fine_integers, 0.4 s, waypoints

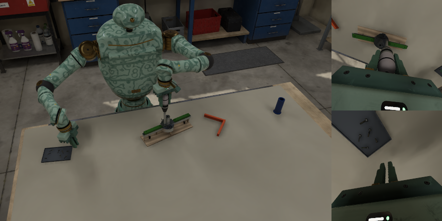R 500 -390 63, 5 17 -98, -86 51 4, 9. L 504 94 241, 0 0 -100, 26 -97 0, 36. Base. Camera 1556 -194 1159, -72 20 -66, 27 96 0
50030,-38959,6319,-14827,26168,1869,909,50397,9432,24131,31111,4090,60,3607,0,0,0

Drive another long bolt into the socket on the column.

51564,-46775,4751,-5598,30824,135,955,50390,9426,24229,31113,4091,51,2632,1,-52,0
